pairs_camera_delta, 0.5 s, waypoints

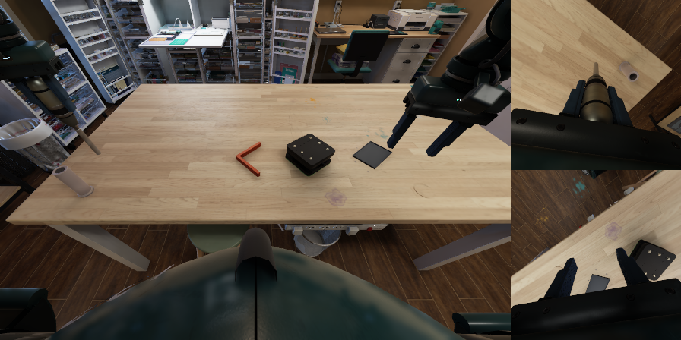R 319 -50 365, 0 67 74, -94 -26 23, 62. L -454 -145 415, 0 67 74, -94 25 -23, 33. Base. Head 0 48. Camera 1279, 0 -67 -74

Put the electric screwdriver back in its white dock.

R: position x=+0 y=+0 z=+0 | L: position x=+0 y=-1 z=+0 rotation rx=-0.1 ry=+0.0 rz=+0.0 grip=-33 | base forward=-15 left=+57 turn_left=+0.0
